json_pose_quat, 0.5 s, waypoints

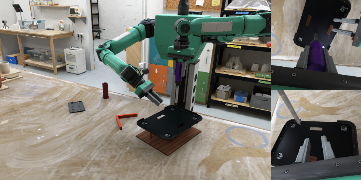R 634 114 185, -3 83 -56, 100 2 -2, 26. L 589 189 334, 1 0 -100, -6 -100 0, 29. Base. Camera 1539 509 650, -80 -47 -38, -51 86 1
{"right": {"position": [0.634, 0.114, 0.185], "rotation": [0.343, -0.620, -0.627, -0.323], "gripper": 0.026}, "left": {"position": [0.589, 0.189, 0.334], "rotation": [0.000, 0.999, -0.032, 0.003], "gripper": 0.029}, "base": [0.000, 0.000, 0.000]}

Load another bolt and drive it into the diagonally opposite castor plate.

{"right": {"position": [0.655, 0.104, 0.198], "rotation": [0.196, -0.799, -0.477, -0.309]}, "left": {"position": [0.536, 0.249, 0.282], "rotation": [-0.001, 0.999, -0.032, 0.000], "gripper": 0.019}}
